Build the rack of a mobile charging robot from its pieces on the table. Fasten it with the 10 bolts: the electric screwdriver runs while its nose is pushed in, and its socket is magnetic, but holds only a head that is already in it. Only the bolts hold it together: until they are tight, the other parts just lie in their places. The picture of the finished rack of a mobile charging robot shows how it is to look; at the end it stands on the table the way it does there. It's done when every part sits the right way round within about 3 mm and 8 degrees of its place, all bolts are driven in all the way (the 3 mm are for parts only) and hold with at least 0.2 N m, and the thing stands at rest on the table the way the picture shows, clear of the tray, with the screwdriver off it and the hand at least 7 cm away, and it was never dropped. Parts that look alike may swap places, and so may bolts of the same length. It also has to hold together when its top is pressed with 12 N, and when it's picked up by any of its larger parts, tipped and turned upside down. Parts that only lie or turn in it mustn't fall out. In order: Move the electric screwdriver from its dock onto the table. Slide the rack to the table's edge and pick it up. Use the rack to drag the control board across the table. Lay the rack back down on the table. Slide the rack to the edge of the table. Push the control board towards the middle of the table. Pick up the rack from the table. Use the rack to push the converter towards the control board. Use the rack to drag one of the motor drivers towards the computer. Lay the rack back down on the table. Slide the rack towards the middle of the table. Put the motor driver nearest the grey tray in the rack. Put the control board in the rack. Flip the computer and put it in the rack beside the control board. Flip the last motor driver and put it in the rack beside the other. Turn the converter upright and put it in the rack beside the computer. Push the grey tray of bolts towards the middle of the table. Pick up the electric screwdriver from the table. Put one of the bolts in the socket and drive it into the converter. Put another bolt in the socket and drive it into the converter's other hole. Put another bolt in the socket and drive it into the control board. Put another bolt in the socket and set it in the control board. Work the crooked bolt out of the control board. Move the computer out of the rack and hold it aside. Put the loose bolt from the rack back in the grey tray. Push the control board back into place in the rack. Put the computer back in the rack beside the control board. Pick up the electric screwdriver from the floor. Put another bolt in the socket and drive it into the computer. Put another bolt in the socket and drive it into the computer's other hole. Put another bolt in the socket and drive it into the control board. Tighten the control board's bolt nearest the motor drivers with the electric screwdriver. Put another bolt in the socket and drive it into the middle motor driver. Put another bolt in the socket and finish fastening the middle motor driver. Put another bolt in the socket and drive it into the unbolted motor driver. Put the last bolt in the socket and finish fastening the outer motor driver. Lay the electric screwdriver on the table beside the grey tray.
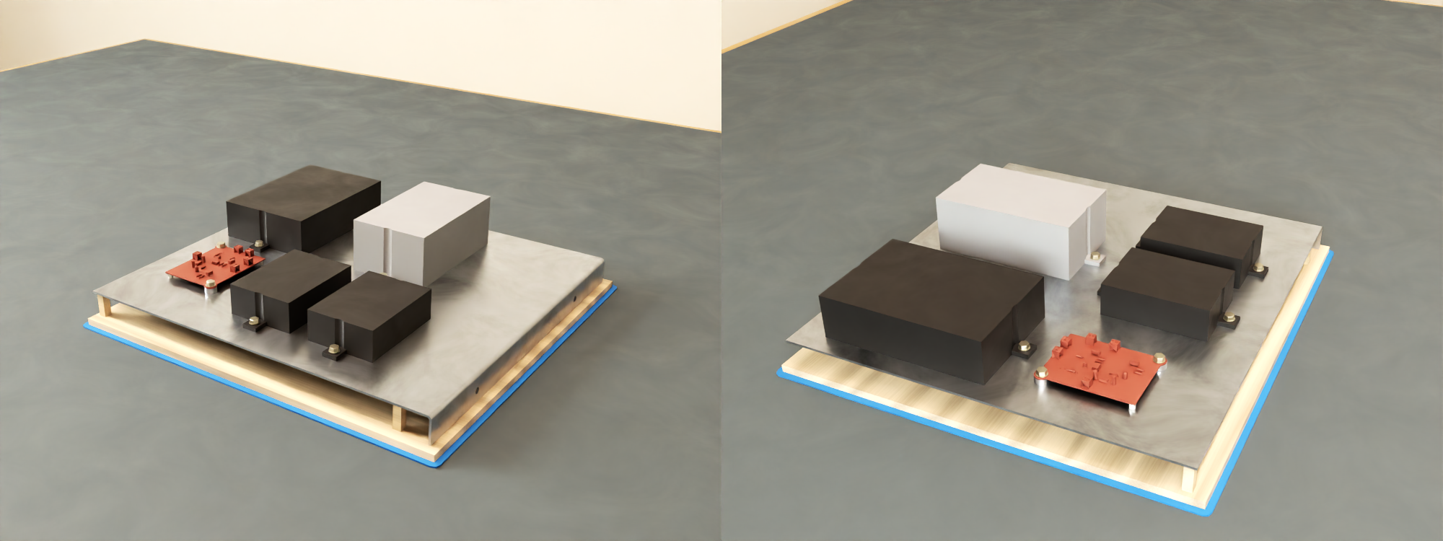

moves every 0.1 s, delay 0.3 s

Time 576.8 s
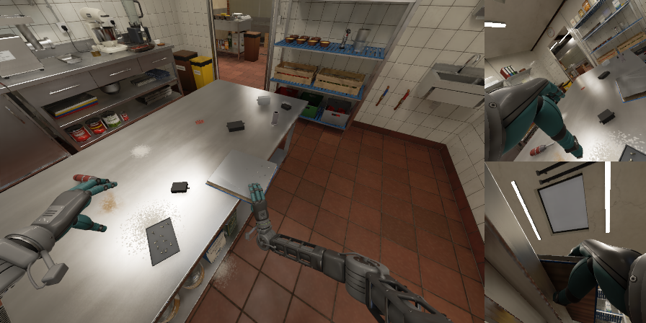C547 R509664358471497596501400497056t515511625i521581625m504582625r488583622e587643272 L407605306499587550500550413096t515512623i522394624m504394625r488393622e372582177 E479547

Rt500504500i500495500m500495500r500495500
Rt500504500i500495500m500495500r500495500
Rt500504500i500496500m500495500r500494500
Rt500505500i500495500m500495500r500494500
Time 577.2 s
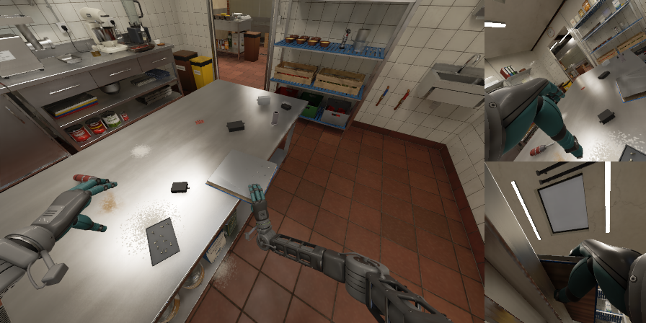C547 R509664358471497596501400497045t515515625i521575625m504576625r488577622e587643272 L407605306499587550500550413096t515512623i522394624m504394625r488393622e372582177 E479547

Rt500505500i500496500m500495500r500494500
Rt500505500i500496500m500495500r500494500
Rt500505500i500495500m500495500r500494500
Rt500505500m500495500r500494500
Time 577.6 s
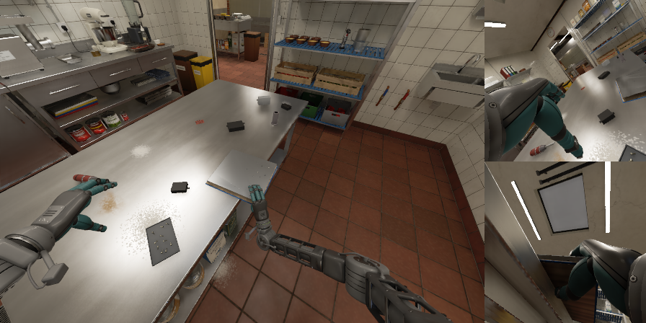C547 R509664358471497596501400497034t515520625i521569625m504570625r488569622e587643272 L407605306499587550500550413096t515512623i522394624m504394625r488393622e372582177 E479547

Rt500505500i500495500m499500500r500500499
Rt500501500i500499500m500499500r500498499
Rt501516495i500492497m500495498r500496499
Rt503532487i499482493m500489496r500495498
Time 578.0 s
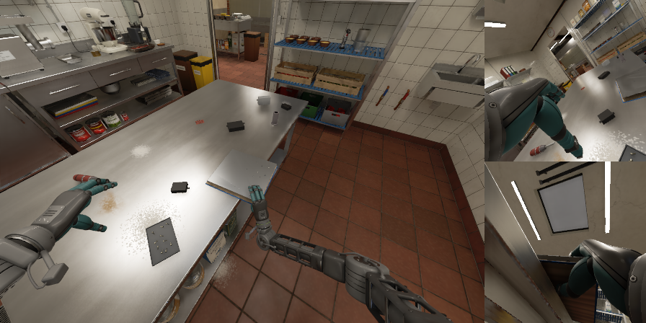C547 R509664358471497596501400497023t515526625i521564625m504564626r487564622e587643272 L407605306499587550500550413096t515512623i522394624m504394625r488393622e372582177 E479547

Rt505543478i499475489m500485494r501492497
Rr501492497
Rt506542478i501474489m501485493r501493498
hold
hold
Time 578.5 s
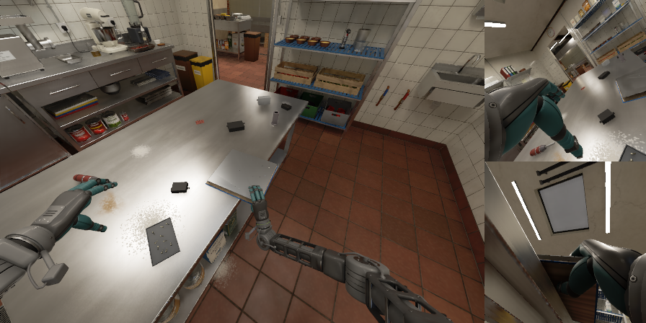C547 R509664358471497596501400497019t515529624i518563625m503563625r487564622e587643272 L407605306499587550500550413096t515512623i522394624m504394625r488393622e372582177 E479547

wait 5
Rt506542479
hold
Rt506542478
hold
hold
hold
hold
Rt505542478i503473488
hold
Ri502474488
Ri499475489
Rr500493498
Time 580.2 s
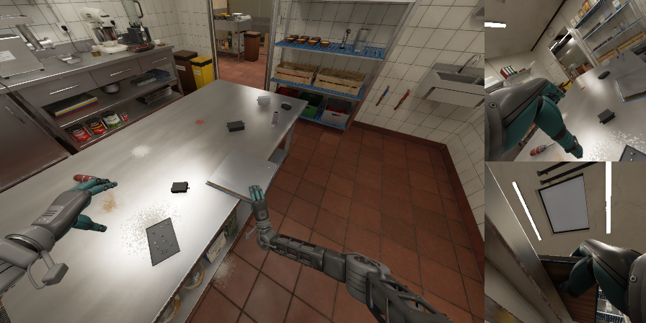C547 R509664358471497596500400497018t515530624i520563625m503563625r487564622e587643272 L407605306499587550500550413096t515512623i522394624m504394625r488393622e372582177 E479547

Ri502474488
Ri504473488
hold
Ri500474489
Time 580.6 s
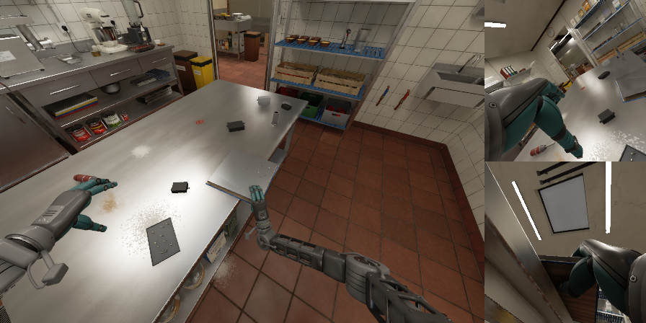C547 R509664358471497596501400497018t514530624i516563625m503563625r487564622e587643272 L407605306499587550500550413096t515512623i522394624m504394625r488393622e372582177 E479547

hold
Ri499475489
hold
Ri495477490
hold
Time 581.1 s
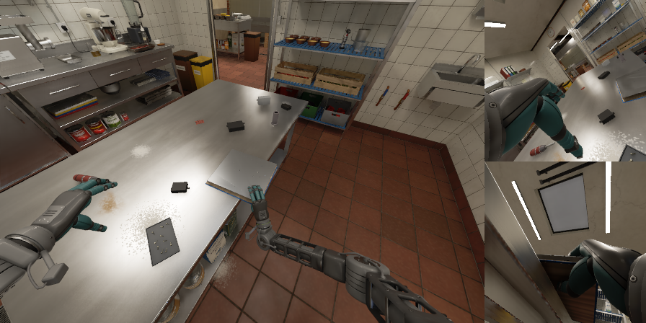C547 R510664358471497596501400497018t516529624i523562625m504563625r487563622e587643272 L407605306499587550500550413096t515512623i522394624m504394625r488393622e372582177 E479547

hold
Ri501474488r501492498
hold
hold
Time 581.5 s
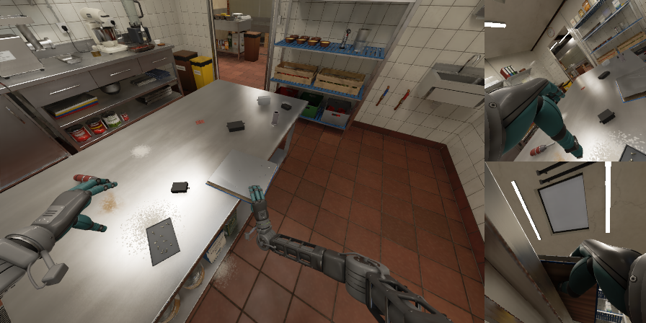C547 R509664358471497596501400497018t514529624i517563625m503563625r486564622e587643271 L407605306499587550500550413096t515512623i522394624m504394625r488393622e372582177 E479547

Ri498475489
Ri497476489
Ri499475489r501492497
Ri503474488
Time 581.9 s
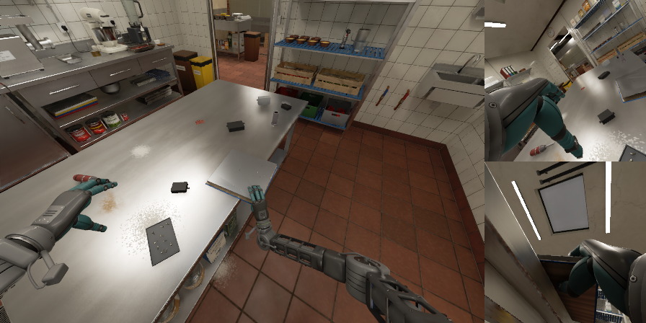C547 R509664358471497596501400497018t515529624i523562625m504563625r487563622e587643272 L407605306499587550500550413096t515512623i522394624m504394625r488393622e372582177 E479547

Ri501474489
Ri499475489
hold
hold
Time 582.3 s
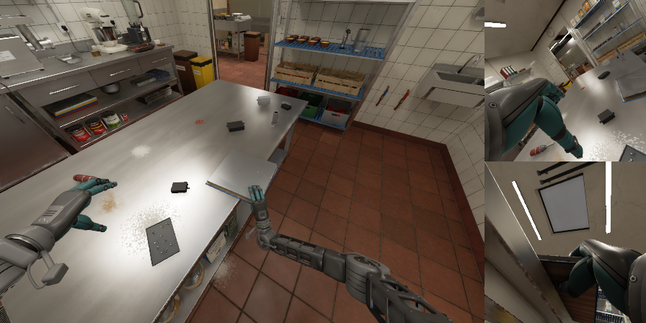C547 R509664358471497596501400497018t515529624i521562625m503563625r487563622e587643272 L407605306499587550500550413096t515512623i522394624m504394625r488393622e372582177 E479547

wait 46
R501496501499500500500
R500489501497500499500
R500481502495500498500
R500474503494500498500m501488495r501495498
R499472504494500498500i499479490r501496499
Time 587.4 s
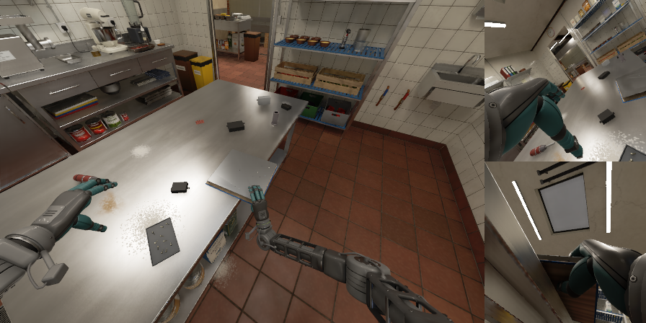C547 R509664358471498596500400498018t515529624i521562625m503563625r487563622e588643271 L407605306499587550500550413096t515512623i522394624m504394625r488393622e372582177 E479547

R499473504494500498500
R498474504494500498500
R498475505494500498500m501490495e513491504
R499477505494500498500i504477490
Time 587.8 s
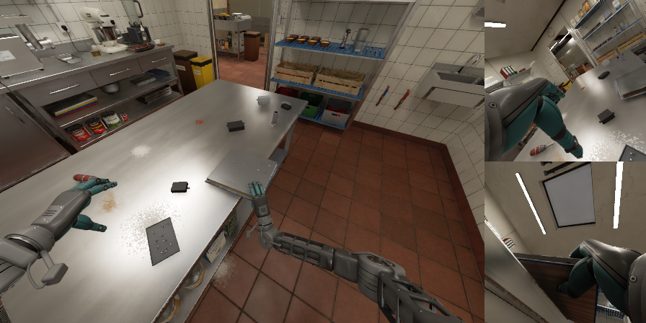C547 R509657359471508595496400508019t515526624i519560624m504560624r487560621e596640272 L407605306499587550500550413096t515512623i522394624m504394625r488393622e372582177 E479547

R498477506494500498500t503545478
R497477506494500498500
R497478507494500497500t502545477
R497477508494500497500i498479490
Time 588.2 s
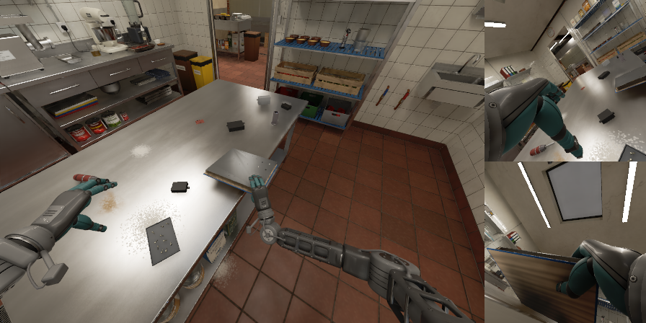C547 R512648356473519594493402518018t516527624i518561624m504560624r488558621e605636267 L410605302499587550499550413096t515512623i522394624m504394625r488393622e375582173 E479547

R497478508494500498500
R497478509494500498500
R497479509494500498500i499478490
R497478510494500498500e502490510
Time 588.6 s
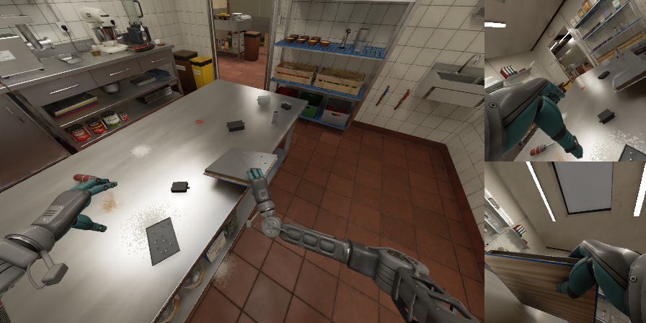C547 R511640358474530592489405528019t515527624i522560625m504560624r488560621e608634268 L410605302499587550499550413096t515512623i522394624m504394625r488393622e375582173 E479547

R497479510493500497500
R496480511493499497500t505547477i492482492m500490496
R496480511494499498500m500491496
R496481511494500498500t509547477
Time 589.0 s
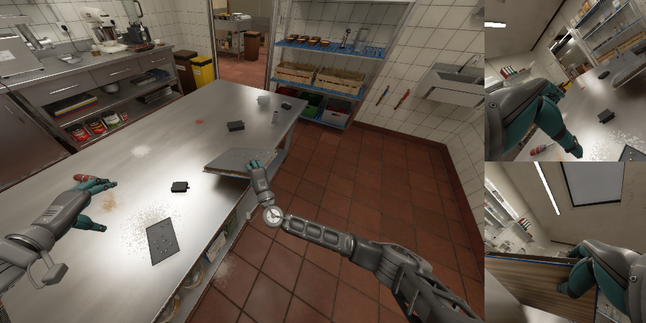C547 R510632361475540588486408537018t514526624i528558624m505560624r488561622e608631271 L410605302499587550499550413096t515512623i522394624m504394625r488393622e375582173 E479547

R496480512493500497500t510548476i498481491m501490495
R496480513493500497500t509547476i499479490
R496481513493500497500r500496499
R495482513493500497500
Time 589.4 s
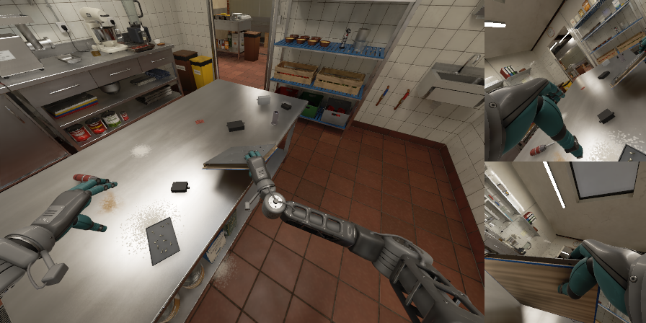C547 R509625365477549584483413546019t512526624i521560625m504560625r488561622e608627276 L410605302499587550499550413096t515512623i522394624m504394625r488393622e375582173 E479547

R495482513493500498500m500491496
R495482514494500498500i504477490e492485515
R495482514494500497500
R495483515493500497500
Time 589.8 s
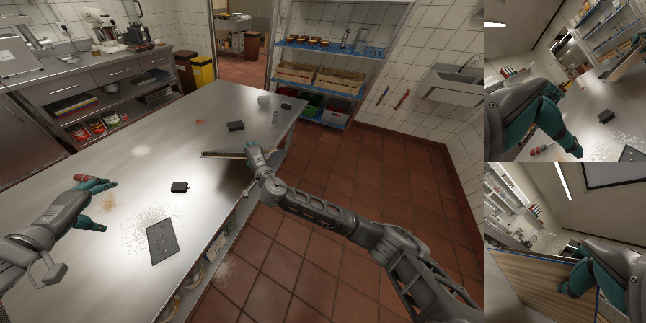C547 R507619370479559578479419555018t515527624i516561624m505560624r488558621e605622281 L410605302499587550499550413096t515512623i522394624m504394625r488393622e375582173 E479547

R494483515493500497500m501490496r500499500
R494483516493500498500i504476489
R494484516493500498500t504545477
R495485517493500497500r500498500
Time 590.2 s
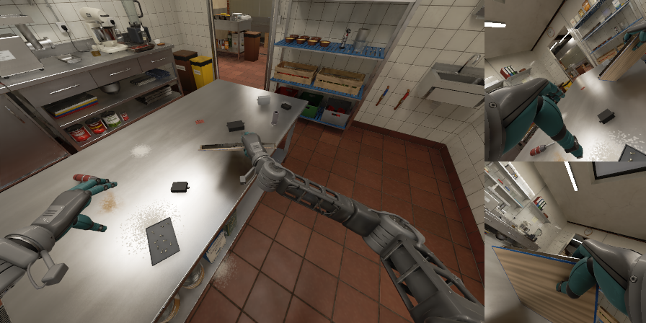C547 R501613380481567571476426563018t516527624i516561625m504560624r487557621e598616293 L407605306499587550500550413096t515512623i522394624m504394625r488393622e372582177 E479547

R494485516494500497500
R494486517494500498500m500491496
R493487517493500498500
R494487518493500497500e484482511
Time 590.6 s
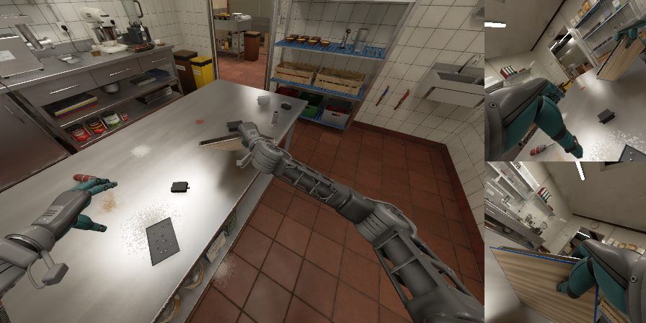C547 R499607386484575564473434571018t516527624i518561625m505560624r487558621e593611298 L407605306499587550500550413096t515512623i522394624m504394625r488393622e372582177 E479547

R493488518493500497500
R494488518493500498500i502475489
R493489517494500498500t503545477
R495491513495499498500
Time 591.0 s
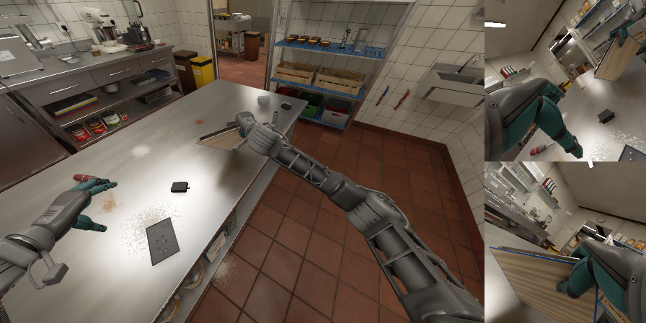C547 R496602393487582556471443577018t516527624i518561625m505560625r487558622e585605303 L407605306499587550500550413096t515512623i522394624m504394625r488393622e372582177 E479547

Ri499477490
R500497502500500500500r500495498
Ri495479490r501494498
Ri490484493r501491497
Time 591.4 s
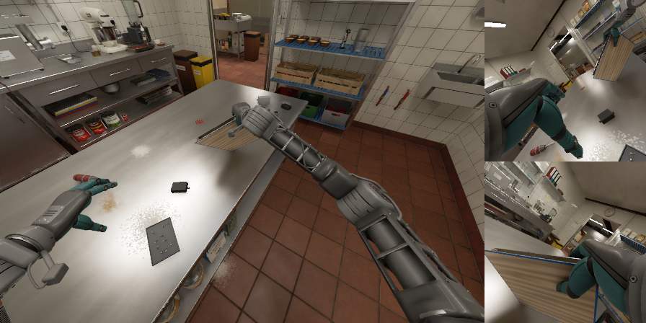C547 R494599399490587548469451582019t515527624i522561625m505560625r487559622e578598306 L407605306499587550500550413096t515512623i522394624m504394625r488393622e372582177 E479547

Rt507547477r501490496
Rt508547476i497480491
Ri498477490
Ri499476489r501494498
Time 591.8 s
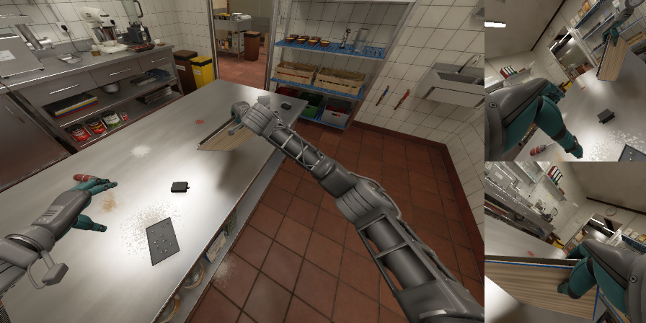C547 R494599399490587548469452582019t513526624i523560625m505561625r487562623e577598306 L407605306499587550500550413096t515512623i522394624m504394625r488393622e372582177 E479547

Rr501496499
Rt505545476i502475488
hold
hold
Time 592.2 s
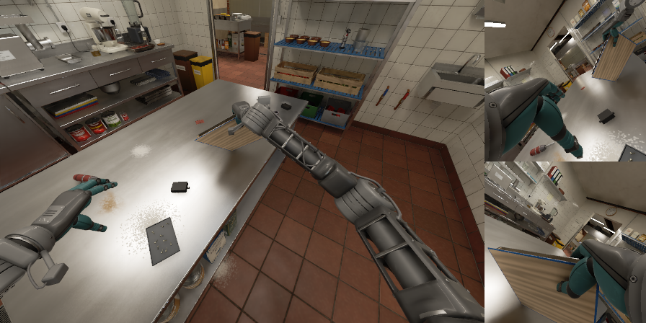C547 R494599399490587548469452582019t515528624i518562625m505560625r487557621e577598306 L407605306499587550500550413096t515512623i522394624m504394625r488393622e372582177 E479547

Ri503474489
Rt503544477i504473488r500499500
hold
Ri499474488
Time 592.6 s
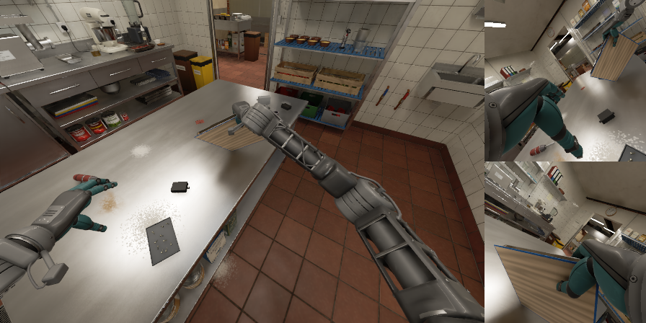C547 R494599399490587548469452582018t516528624i516563625m504560625r487557622e577598306 L407605306499587550500550413096t515512623i522394624m504394625r488393622e372582177 E479547

hold
hold
Ri503473488
Rr500499499
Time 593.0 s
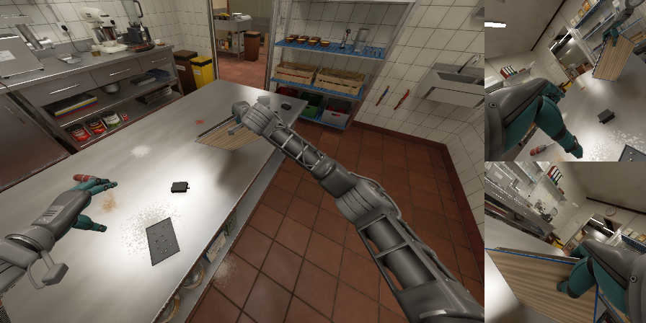C547 R494599399490587548469452582019t515528624i520562625m505561625r487559622e577598306 L407605306499587550500550413096t515512623i522394624m504394625r488393622e372582177 E479547

Ri503473488
Rr501498499
Rr501495498
Ri500474488
